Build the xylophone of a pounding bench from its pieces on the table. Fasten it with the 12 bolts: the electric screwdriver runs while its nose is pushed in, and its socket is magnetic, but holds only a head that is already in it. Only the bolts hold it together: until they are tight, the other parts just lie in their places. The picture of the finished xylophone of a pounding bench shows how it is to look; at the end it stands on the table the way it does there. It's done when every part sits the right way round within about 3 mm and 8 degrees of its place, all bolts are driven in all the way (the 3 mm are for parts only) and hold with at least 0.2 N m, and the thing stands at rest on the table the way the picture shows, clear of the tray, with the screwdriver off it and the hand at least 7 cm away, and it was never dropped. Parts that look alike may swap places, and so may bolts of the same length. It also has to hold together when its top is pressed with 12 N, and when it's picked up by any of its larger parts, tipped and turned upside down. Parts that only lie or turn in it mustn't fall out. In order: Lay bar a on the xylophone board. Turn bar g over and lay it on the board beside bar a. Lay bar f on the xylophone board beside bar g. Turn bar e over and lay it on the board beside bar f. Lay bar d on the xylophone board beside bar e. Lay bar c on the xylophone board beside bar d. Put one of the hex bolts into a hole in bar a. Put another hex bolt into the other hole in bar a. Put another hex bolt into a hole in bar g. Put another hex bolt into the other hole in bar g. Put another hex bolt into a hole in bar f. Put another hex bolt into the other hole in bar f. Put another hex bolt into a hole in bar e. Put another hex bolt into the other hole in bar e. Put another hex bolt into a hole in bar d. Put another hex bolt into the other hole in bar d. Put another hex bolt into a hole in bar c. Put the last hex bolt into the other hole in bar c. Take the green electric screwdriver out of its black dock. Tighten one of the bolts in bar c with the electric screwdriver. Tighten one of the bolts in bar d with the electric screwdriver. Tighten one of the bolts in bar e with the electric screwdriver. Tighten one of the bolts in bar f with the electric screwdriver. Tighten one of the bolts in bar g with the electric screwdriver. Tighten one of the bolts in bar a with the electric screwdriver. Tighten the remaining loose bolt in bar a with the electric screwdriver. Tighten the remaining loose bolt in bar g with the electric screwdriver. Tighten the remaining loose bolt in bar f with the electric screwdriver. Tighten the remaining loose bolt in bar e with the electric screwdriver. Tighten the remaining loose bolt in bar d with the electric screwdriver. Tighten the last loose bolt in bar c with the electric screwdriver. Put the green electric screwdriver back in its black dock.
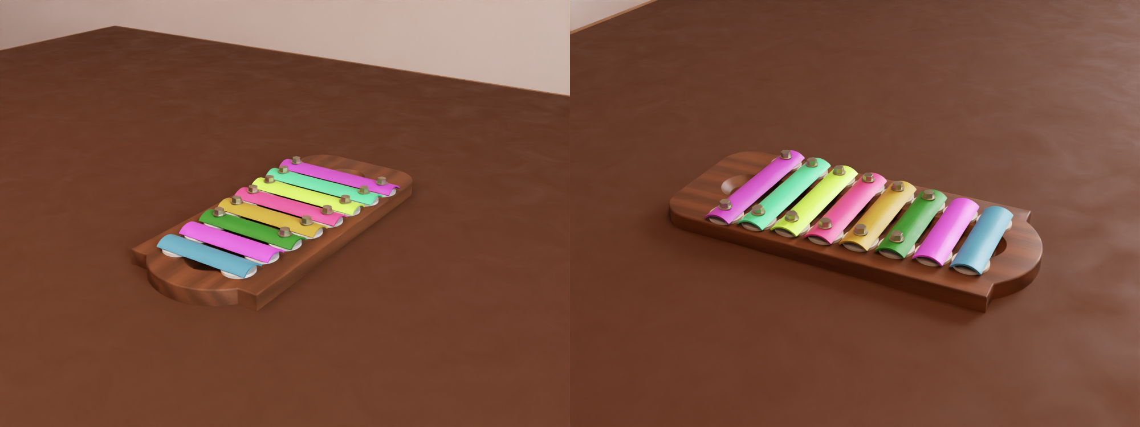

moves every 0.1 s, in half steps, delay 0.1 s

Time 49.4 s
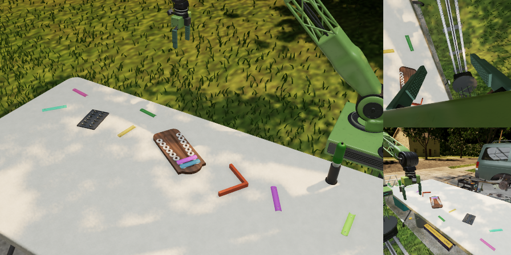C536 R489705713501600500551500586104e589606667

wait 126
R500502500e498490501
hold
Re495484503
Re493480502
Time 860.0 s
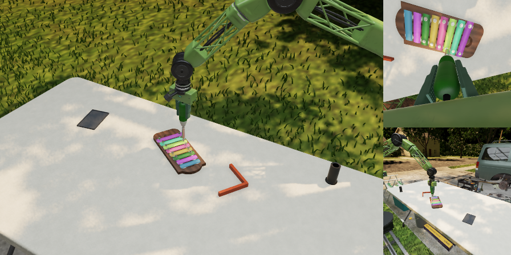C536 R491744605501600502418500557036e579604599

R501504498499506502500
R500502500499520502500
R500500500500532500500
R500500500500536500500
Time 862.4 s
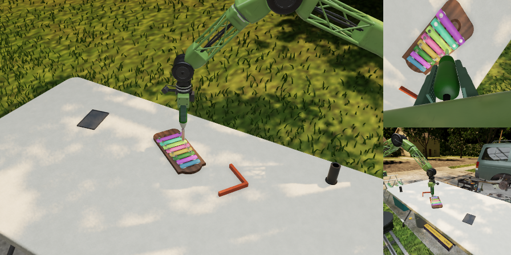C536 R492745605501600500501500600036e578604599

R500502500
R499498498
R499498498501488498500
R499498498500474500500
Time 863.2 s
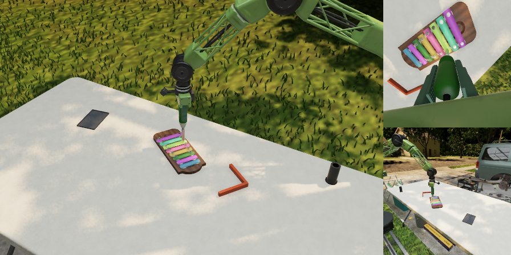C536 R492745605501600501475499597036e578604599

R498500501500464500500
R498500499500464500500
R498500499500464500500
R500500500500464500500
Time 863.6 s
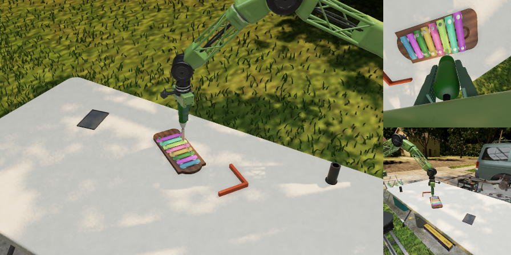C536 R491745605501600501449500586036e578605599

R502500501500464500500
R502500501500464500500
R500500500500464500500
R499498502500466500500
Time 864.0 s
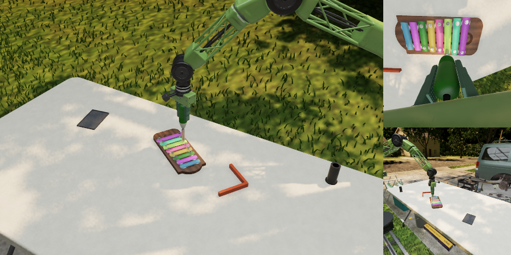C536 R491745605501600501427500568036e578605599

R499500502500476500500
R500500500
R500500500
R502500501
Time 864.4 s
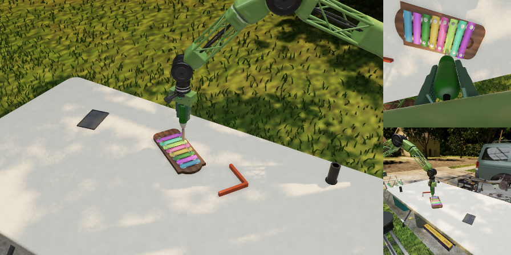C536 R491745605501600501418500557036e578605599

R503500503
hold
hold
hold
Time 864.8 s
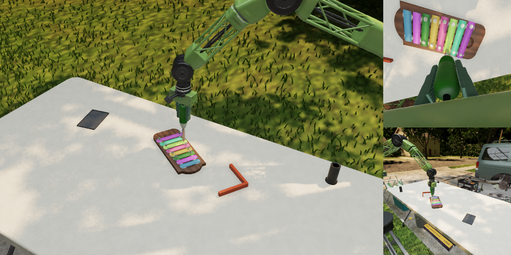C536 R491746605500600501418500557036e578605599

hold
R500500500
R501502498
R501506498
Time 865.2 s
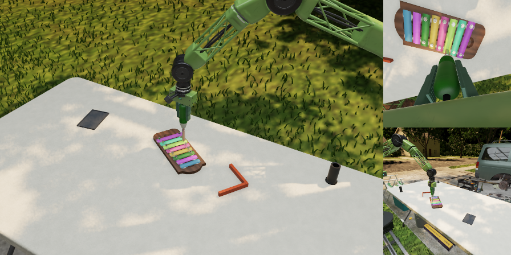C536 R491746605501600501418500557036e578605599

R500510500
R500510500
R500508500
R502510501
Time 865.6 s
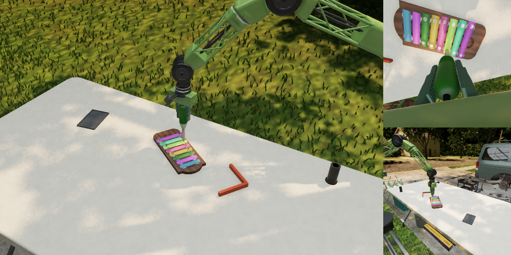C536 R491746605501600501418500557036e578606599

hold
R502506501
hold
R500508500
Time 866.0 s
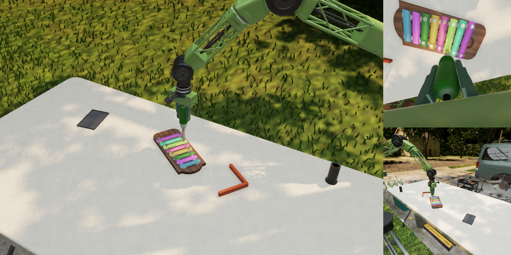C536 R491747605500600501418500557036e578605599

hold
R500510500
hold
R500510500
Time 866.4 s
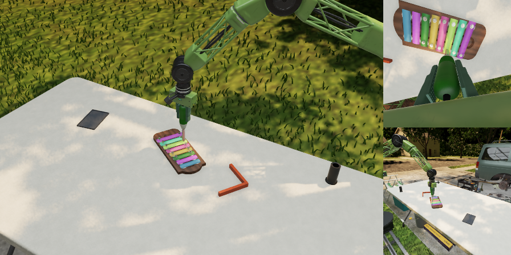C536 R491747605501600501418500557036e578606599

R502510501
hold
hold
R500510500
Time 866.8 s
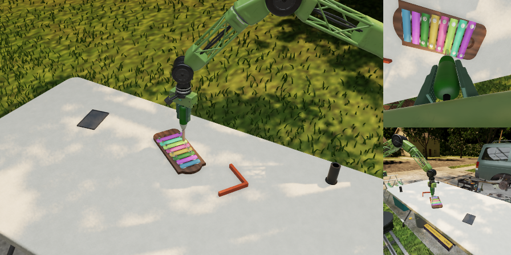C536 R491747605500600501418500557036e578606599

hold
hold
hold
hold
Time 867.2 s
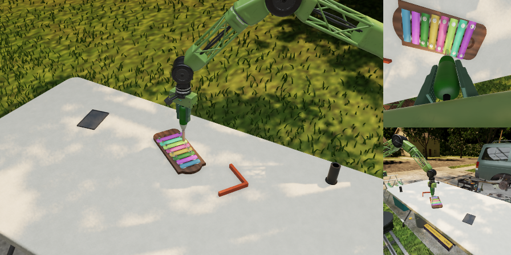C536 R491748605500600501418500557036e578606599

R501508498
R501510498
hold
hold
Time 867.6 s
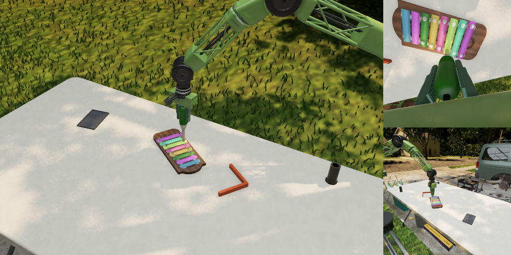C536 R491748605501600502418500557036e577607599

hold
hold
hold
hold
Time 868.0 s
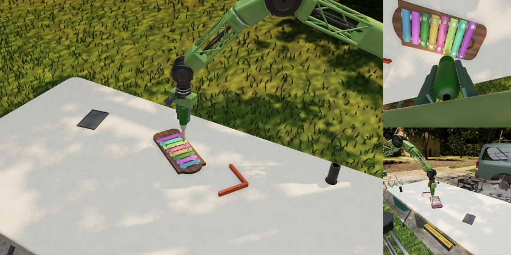C536 R491748605500600501418500557036e577607599

hold
R499500498500500500500
R499494498
R499494498
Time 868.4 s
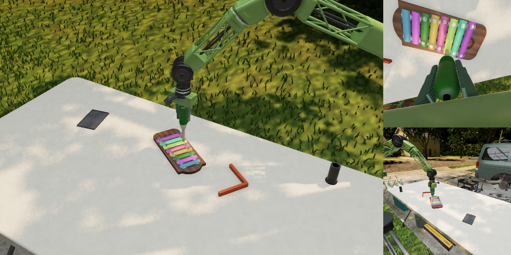C536 R491747605501600502418500557036e578606599

R500496500
R500494500
hold
hold
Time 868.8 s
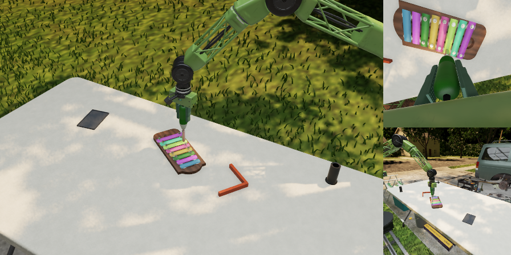C536 R491747605501600501418500557036e578606599

R500492500
R500492500
R500492500
R502494499
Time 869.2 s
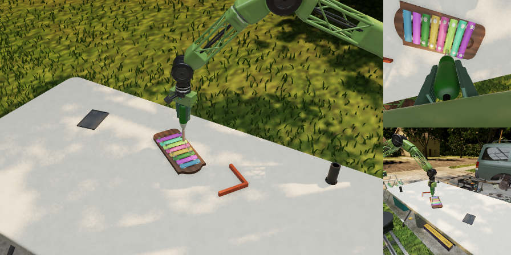C536 R491746605500600501418500557036e578605599

R502494499
R500494500
hold
hold
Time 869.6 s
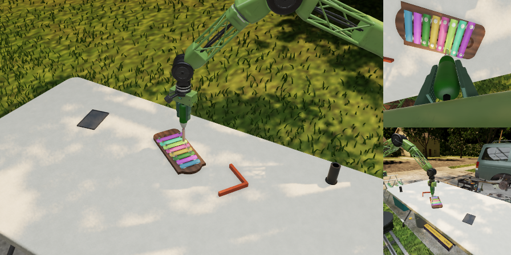C536 R491745605500600501418500557036e578604599

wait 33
R503492490
R507484481
R509484474
R512490470
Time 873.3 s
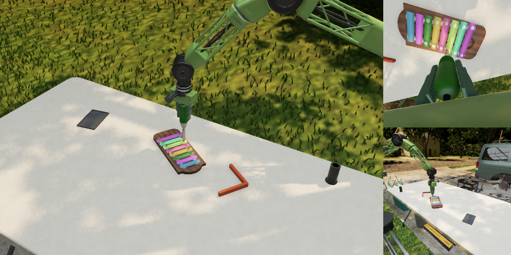C536 R492744603500600501418500557036e579603597

R508500477
R503504488
R501508496
R501506498
